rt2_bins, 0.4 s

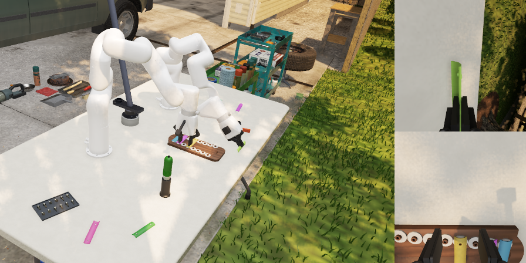R 403 -92 87, 0 1 -100, -100 -4 0, 45. L 615 139 37, 71 0 -70, 70 0 71, 1. Camera 1058 -1475 1010, -35 80 -49, 88 46 12

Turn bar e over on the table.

0 128 128 128 128 128 128 125 126 128 125 128 128 128 208
